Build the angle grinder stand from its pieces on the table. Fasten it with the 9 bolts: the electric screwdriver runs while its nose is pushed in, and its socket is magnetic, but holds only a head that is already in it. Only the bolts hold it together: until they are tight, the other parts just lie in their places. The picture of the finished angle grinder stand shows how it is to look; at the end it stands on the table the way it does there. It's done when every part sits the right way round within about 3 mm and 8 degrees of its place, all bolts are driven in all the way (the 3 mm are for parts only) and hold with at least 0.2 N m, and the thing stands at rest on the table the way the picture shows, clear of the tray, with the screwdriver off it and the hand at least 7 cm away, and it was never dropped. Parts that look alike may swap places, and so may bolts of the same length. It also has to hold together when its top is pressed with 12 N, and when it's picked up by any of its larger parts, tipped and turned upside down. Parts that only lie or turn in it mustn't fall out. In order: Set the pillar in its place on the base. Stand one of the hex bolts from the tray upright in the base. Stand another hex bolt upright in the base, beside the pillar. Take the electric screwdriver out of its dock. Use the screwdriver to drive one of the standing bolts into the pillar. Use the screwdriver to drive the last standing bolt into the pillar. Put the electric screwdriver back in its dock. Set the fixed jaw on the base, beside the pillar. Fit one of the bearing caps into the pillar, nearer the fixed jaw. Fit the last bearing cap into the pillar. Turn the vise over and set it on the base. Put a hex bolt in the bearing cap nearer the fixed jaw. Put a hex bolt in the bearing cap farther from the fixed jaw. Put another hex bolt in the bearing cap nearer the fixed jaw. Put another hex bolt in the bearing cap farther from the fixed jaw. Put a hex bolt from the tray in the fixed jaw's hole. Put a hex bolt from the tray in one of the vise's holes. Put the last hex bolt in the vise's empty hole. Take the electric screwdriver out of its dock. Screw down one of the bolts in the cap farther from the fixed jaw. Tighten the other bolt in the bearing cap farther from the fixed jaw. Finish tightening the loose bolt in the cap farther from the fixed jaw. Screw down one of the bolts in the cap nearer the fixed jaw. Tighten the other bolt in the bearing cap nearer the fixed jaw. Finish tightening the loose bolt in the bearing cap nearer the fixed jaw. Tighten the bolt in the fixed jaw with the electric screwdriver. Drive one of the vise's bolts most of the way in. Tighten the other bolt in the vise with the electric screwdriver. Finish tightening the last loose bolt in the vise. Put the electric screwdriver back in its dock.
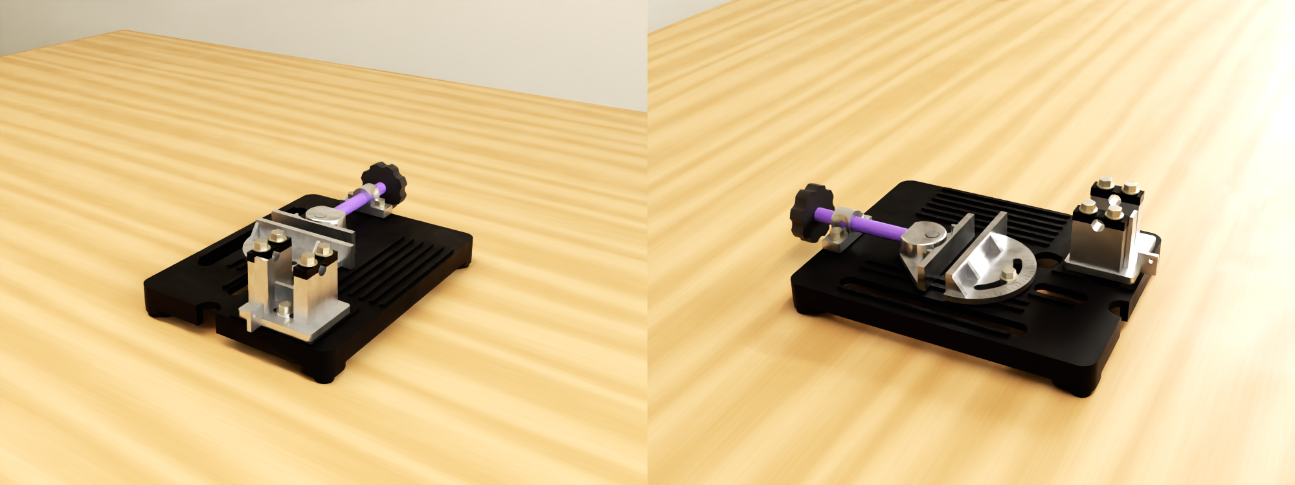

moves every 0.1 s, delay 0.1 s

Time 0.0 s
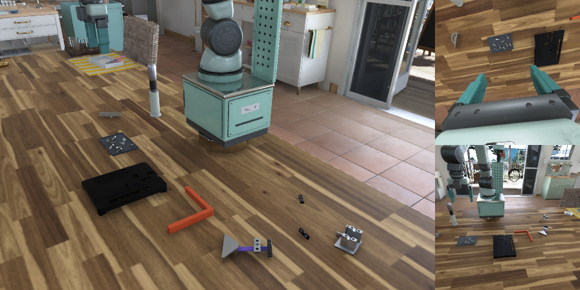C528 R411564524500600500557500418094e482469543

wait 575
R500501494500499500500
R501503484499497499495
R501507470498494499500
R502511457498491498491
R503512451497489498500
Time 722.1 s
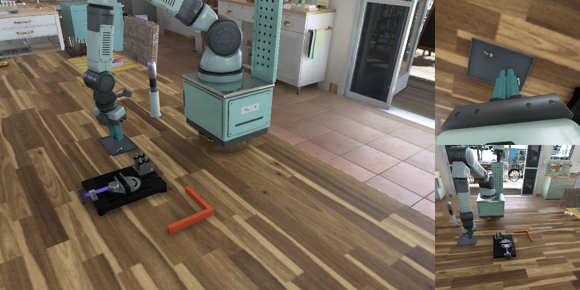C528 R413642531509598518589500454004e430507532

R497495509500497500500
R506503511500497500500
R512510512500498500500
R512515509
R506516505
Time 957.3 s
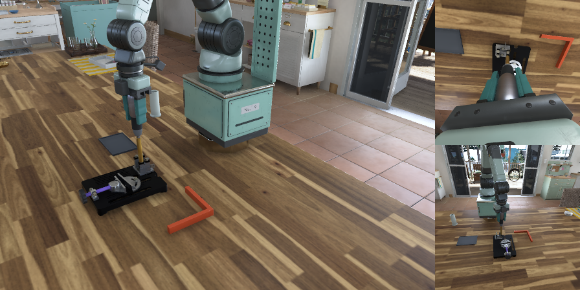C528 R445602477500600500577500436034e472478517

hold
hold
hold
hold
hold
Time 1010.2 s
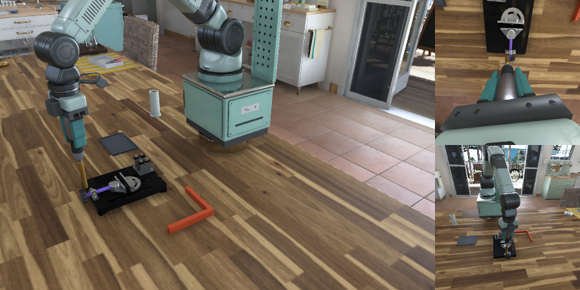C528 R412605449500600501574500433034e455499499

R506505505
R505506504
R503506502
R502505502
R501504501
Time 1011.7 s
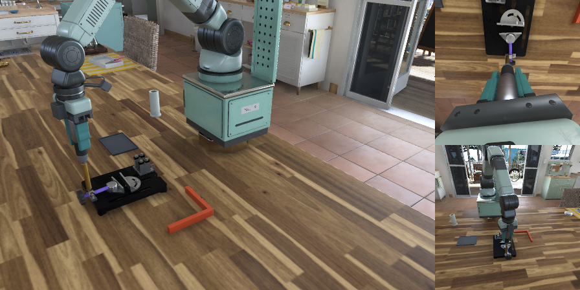C528 R414607450499600500574500433034e455498500

R502505501
R502504501
hold
R503504500
R503504501
hold
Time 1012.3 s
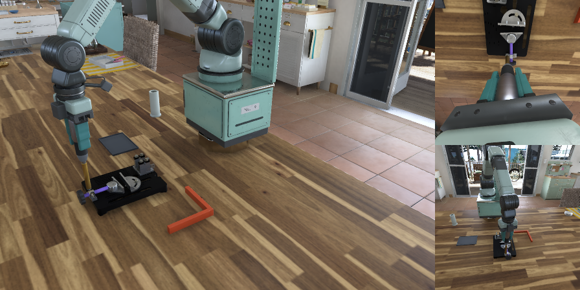C528 R414607450498600501574502432034e456498499

R502504502
hold
hold
R502504500
hold
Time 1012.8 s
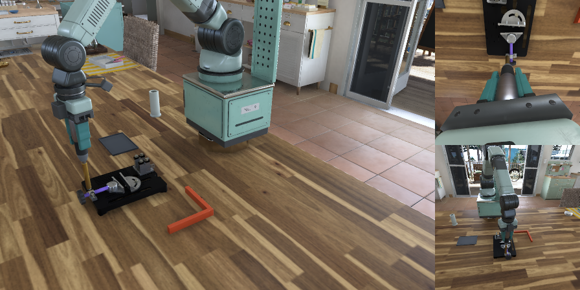C528 R414607451498600500574501432034e456498499

hold
hold
hold
hold
hold
hold
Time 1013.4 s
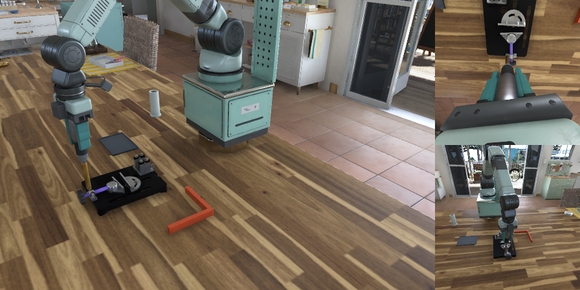C528 R414607450499600501574501432034e456498499

hold
hold
R502502501
R503495501
R502489501
R499488498
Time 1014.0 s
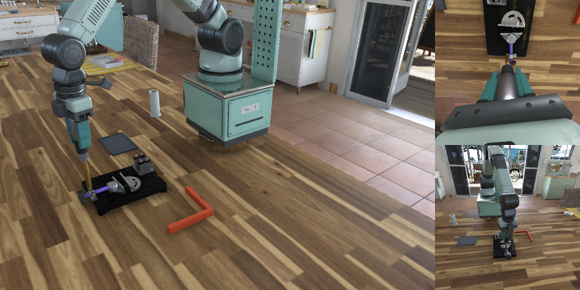C528 R414605451500600501574501433034e456497500

R495490496
R495499496499500500500
R496505497
R499505498
R500501499
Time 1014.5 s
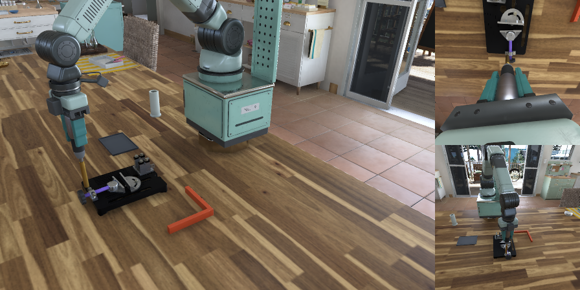C528 R412605449500600500574500432034e455498500

hold
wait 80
R498500499502500498500
R494501497504500494500
R491502496505500492500
R492504496504500493500
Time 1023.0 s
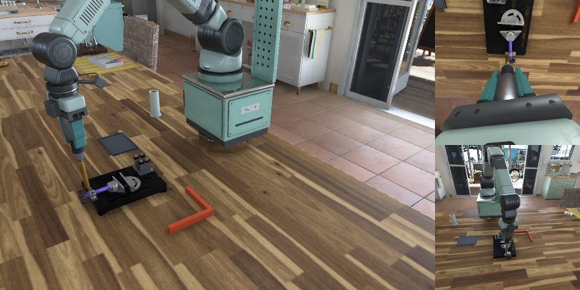C528 R412605449504600503574499432034e453501499

R496504497503500496500
hold
hold
hold
hold
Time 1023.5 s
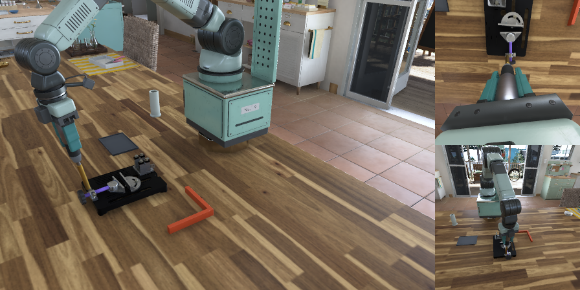C528 R409607447511599507574497432034e449507496

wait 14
R500500500
R500503500
R501505500
R501505501
R501505501
R501506501
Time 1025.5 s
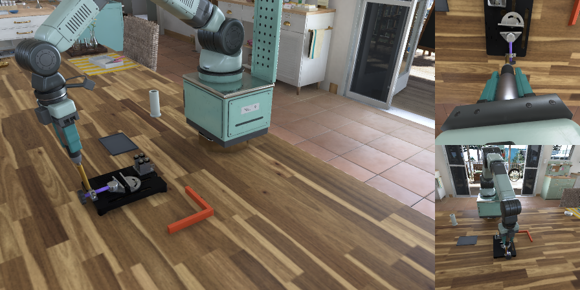C528 R410607448511599507574497432034e449507496

R501507501
R501507501
hold
hold
R501503501
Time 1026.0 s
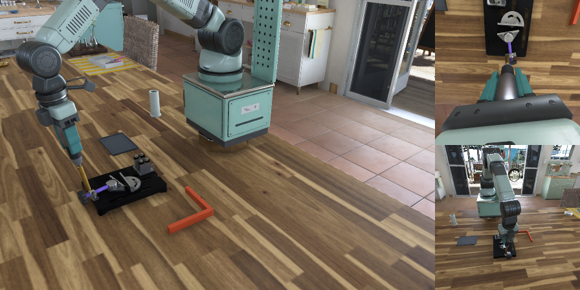C528 R410608447510599506574497432034e449507496

R503502503499500502500
R505502505498500503500
R506502505497500504500
R506502505498500503500
R506502504498500503500
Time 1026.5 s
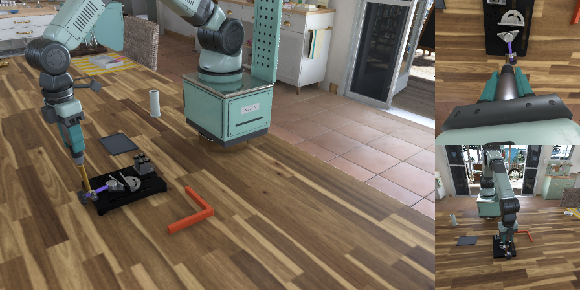C528 R411608449505600503574498433034e452502498

R506502504498500503500
R506502504498500504500
R506503504498501503500
R504503503
R502503502500500500500
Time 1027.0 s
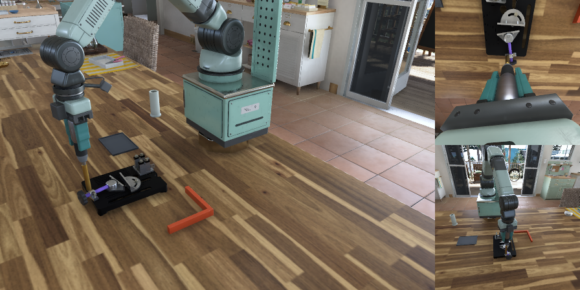C528 R414608450499600499574500432034e455498500

hold
hold
hold
hold
hold
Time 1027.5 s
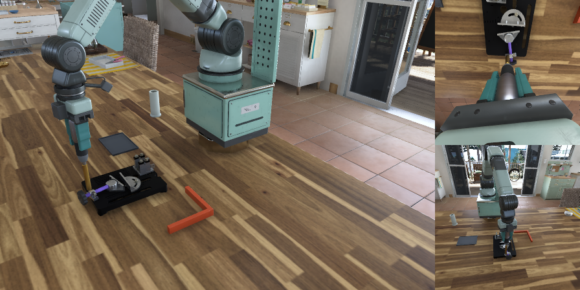C528 R414608451499600499574500433034e455498500

hold
hold
R501503500
R501504500
hold
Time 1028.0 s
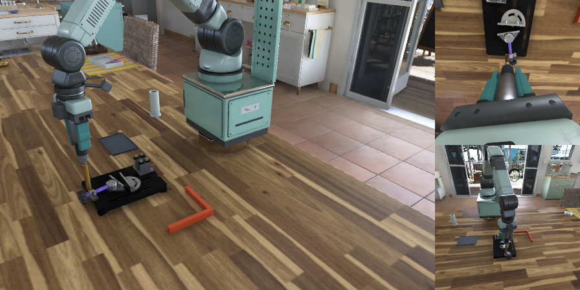C528 R414608450499600499574500433034e455498500

R502503501
R502503502
R501504502
R500504501
hold
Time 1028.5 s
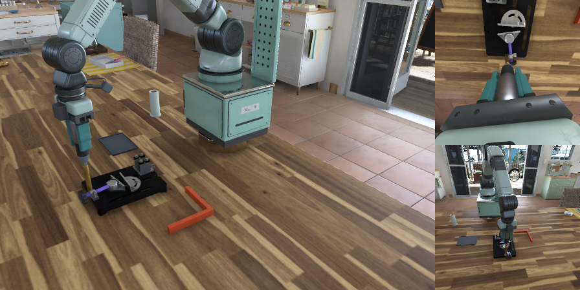C528 R414609451499600499574500433034e455498500

hold
R501502500
hold
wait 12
R501503500
R501504500
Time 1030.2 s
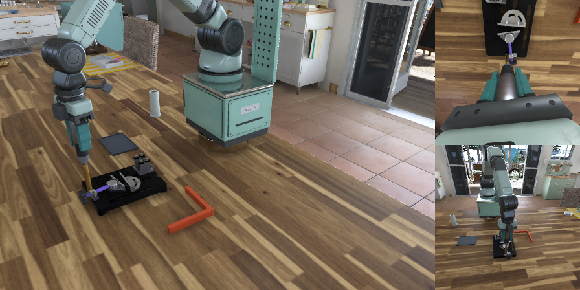C528 R414609451499600499574500433034e455498500

R501504501
R501504501
hold
R501505500
hold
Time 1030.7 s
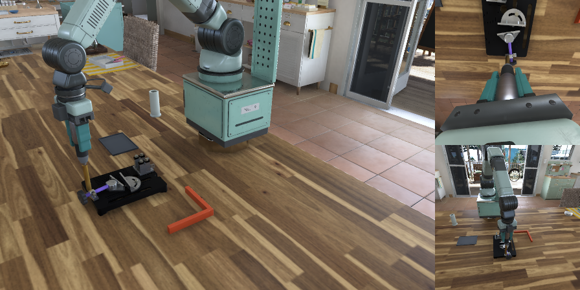C528 R414608451499600499574500433034e455498500

R502506501
R502505501
hold
hold
hold
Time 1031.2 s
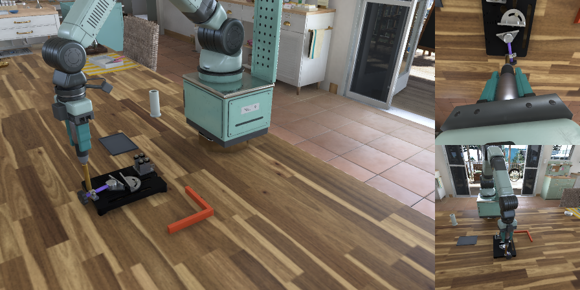C528 R414608451499600499574500433034e455498500

hold
hold
hold
hold
hold
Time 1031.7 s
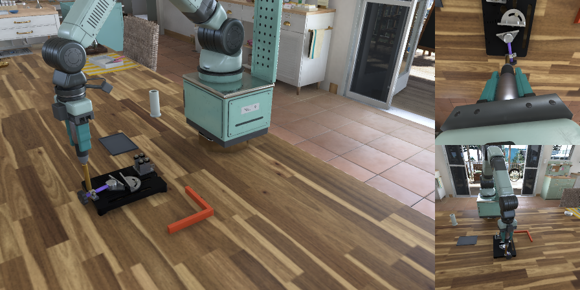C528 R414608451499600499574500433034e455498500

hold
hold
hold
hold
hold
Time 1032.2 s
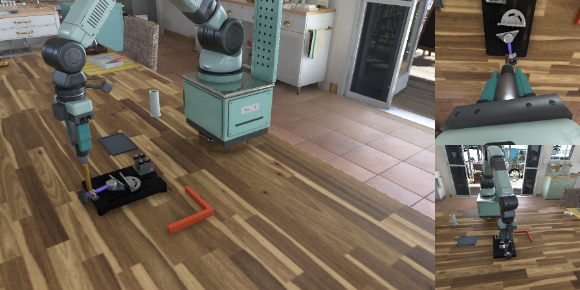C528 R414608451499600499574500433034e455498500

hold
R501504501
hold
hold
hold
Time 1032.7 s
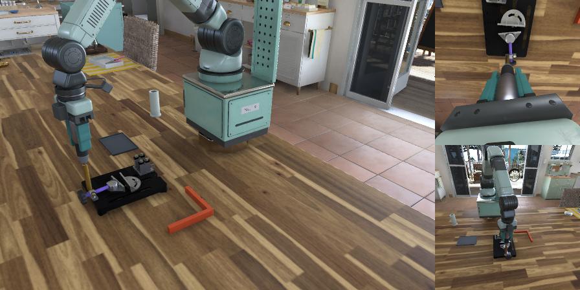C528 R414608451499600499574500433034e455498500

hold
hold
hold
hold
hold
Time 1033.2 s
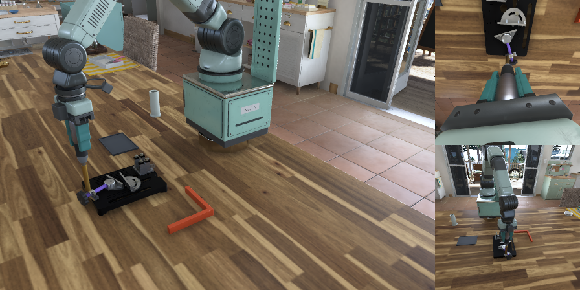C528 R414608451498600499574500433034e455498500

hold
R502505501
R501505501
hold
hold
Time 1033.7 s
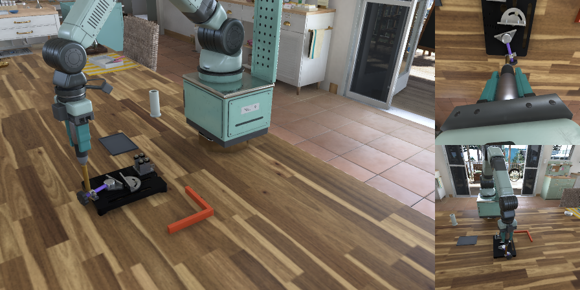C528 R413609450498600499574500433034e455498500

hold
R502505501
hold
hold
hold
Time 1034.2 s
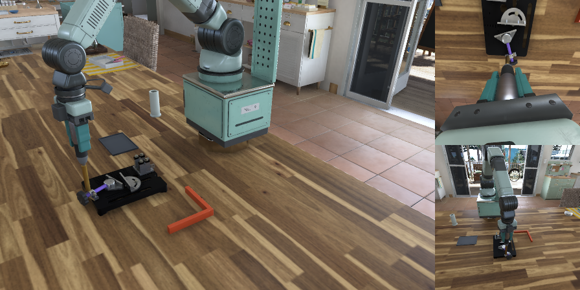C528 R413609450499600499574500433034e455498500

hold
hold
hold
hold
hold
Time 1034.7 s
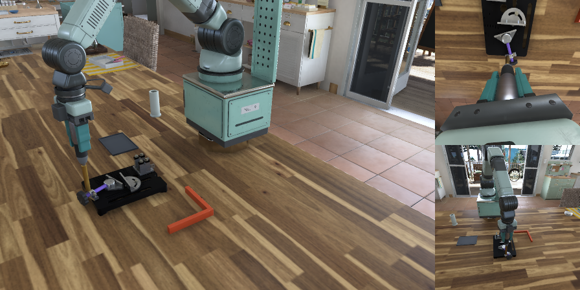C528 R413609450499600499574500433034e455498500

R503505501
R504505501
hold
hold
hold
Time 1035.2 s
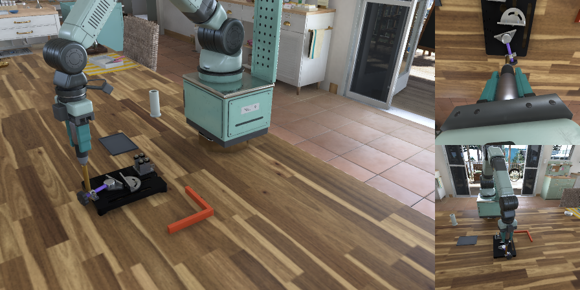C528 R414609450498600499574501433034e456498499

hold
hold
hold
hold
hold
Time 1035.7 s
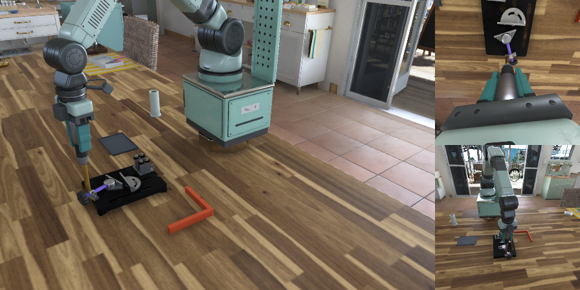C528 R414609450498600499574501433034e456498499

hold
hold
hold
hold
R502504502
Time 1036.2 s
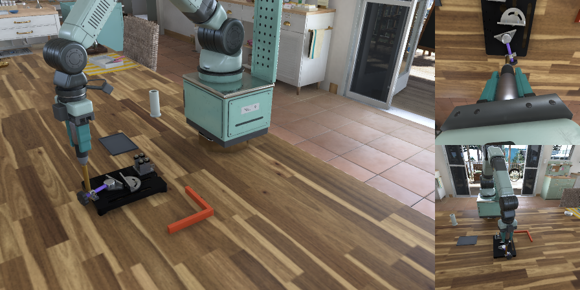C528 R414609450498600499574501433034e456498499

R501505503
hold
R502505503
hold
hold
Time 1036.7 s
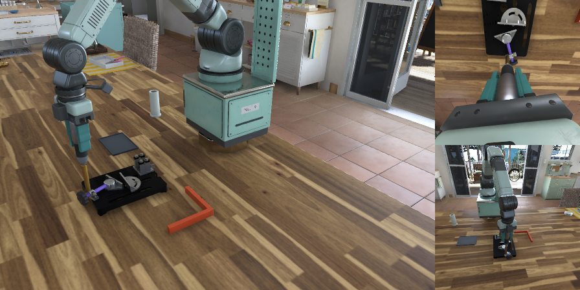C528 R414609451498600498574500433034e455498500

hold
hold
hold
hold
hold
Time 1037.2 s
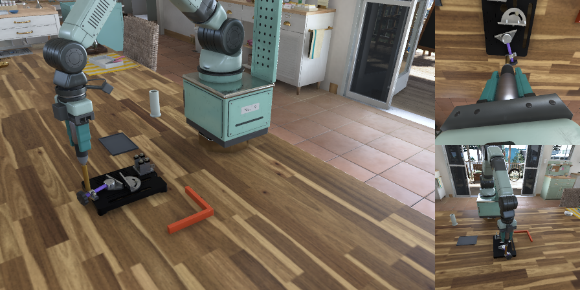C528 R414609451498600498574500433034e455498500

hold
hold
hold
R502503502
R503500501
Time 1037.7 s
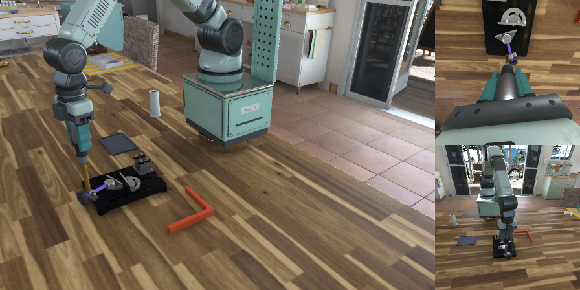C528 R414609451498600498574500433034e455498500

R503499501
hold
R502502502
hold
hold
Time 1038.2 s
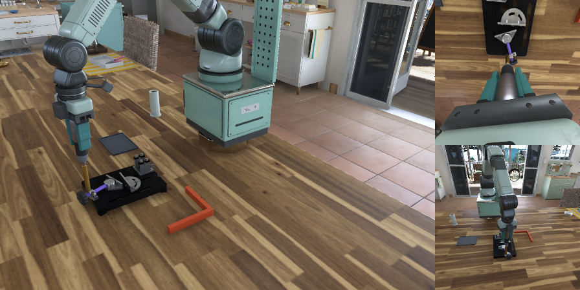C528 R414608451498600498574500433034e456497500

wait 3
R503504501
R504504501
R504504502
R504504502
R504505501
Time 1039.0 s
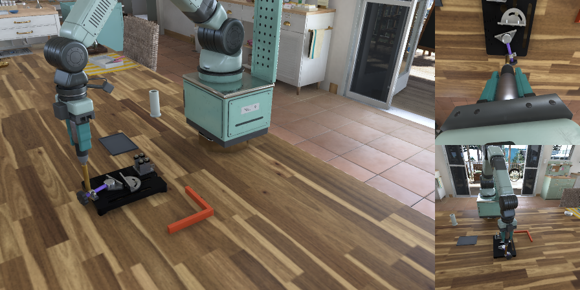C528 R414608451497600498574501433034e456497500

R503505501
hold
hold
R503505501
hold
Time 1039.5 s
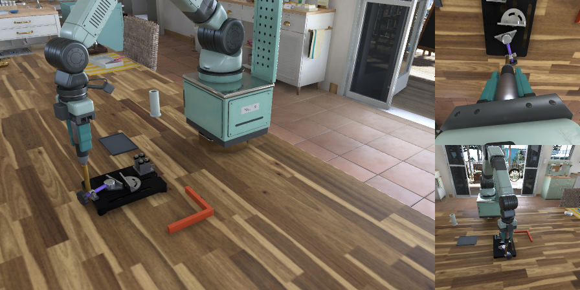C528 R414609451498600498574501433034e456498500

hold
hold
hold
hold
hold
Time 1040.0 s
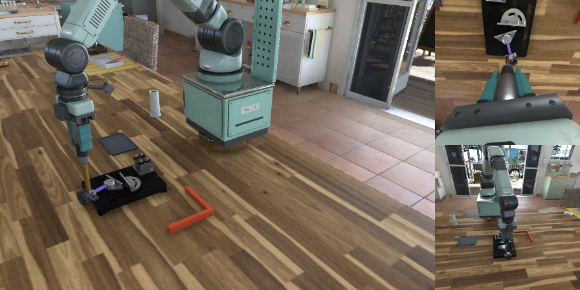C528 R414609451498600498574501433034e456498500

hold
hold
hold
R501505501
hold
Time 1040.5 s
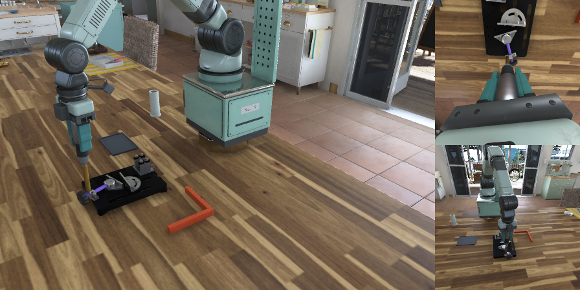C528 R414609451498600498574501433034e456498500

R501505500
hold
hold
hold
hold
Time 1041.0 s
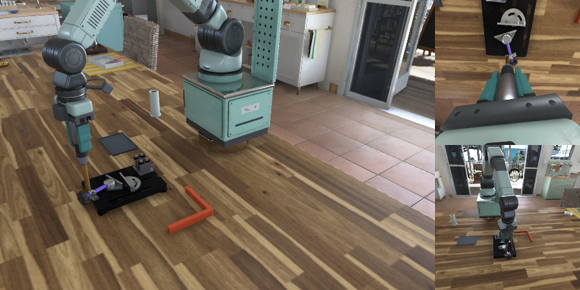C528 R414609450499600499574500433034e455498499

hold
hold
hold
hold
hold
